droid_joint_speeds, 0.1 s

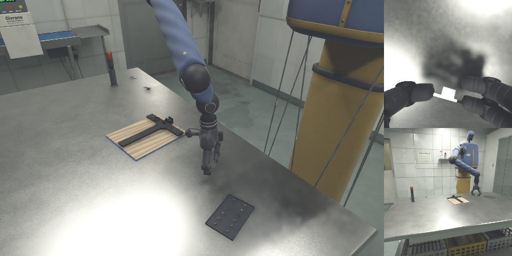R joints 69 28 -113 100 -58 -20 -63, 585 -77 22, -5 7 -100, -75 -66 -1, 37, tips 0 -30 158, 15 28 160, -15 30 160. Torso joints 937. Base. Camera 1065 495 669, -48 -69 -54, -82 57 0

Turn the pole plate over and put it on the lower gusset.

[-0.27, 0.33, 0.45, 0.01, 0.18, 0.36, 1.09, 0.78, 0.000, 0.000, 0.000, 0.000, 0.000, 0.000, 0.000, 0.000, 0.000, 0.000, 0.000, 0.000, 0.00]
